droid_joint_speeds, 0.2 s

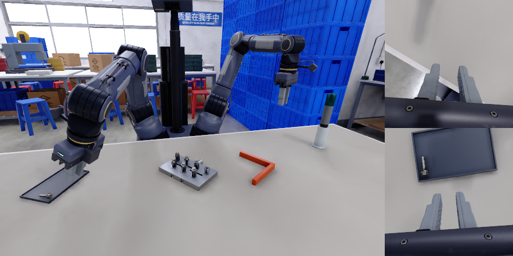R joints -20 48 -45 62 -12 84 109, 539 -366 64, -22 -38 -90, -86 51 0, 20. L joints -24 -7 -37 93 -23 87 17, 332 401 172, 1 0 -100, 50 -86 1, 25. Torso joints 309. Base. Camera 1046 -164 369, -91 22 -36, 23 97 0

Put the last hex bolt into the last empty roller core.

[0.22, 0.33, -0.17, -0.27, -0.35, -0.02, -0.22, 0.82, 0.00, 0.00, 0.00, 0.00, 0.00, 0.00, 0.00, 0.77, 0.000, 0.000, 0.000, 0.00]
